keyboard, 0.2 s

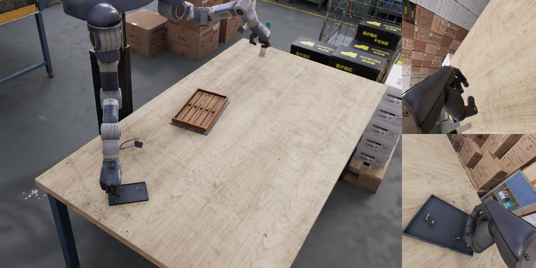R -241 1100 992, 0 100 -4, 13 -4 -99, 0, tips 18 39 106, 20 52 108, 6 45 63, -10 43 56, -22 42 51. L 349 837 1784, 4 91 42, -94 -11 33, 13, tips 18 -27 106, 17 -67 107, 7 -43 74, -10 -40 66, -21 -39 59. Base. Camera 1115, 4 62 78, 100 -7 0

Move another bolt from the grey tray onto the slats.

R> r3
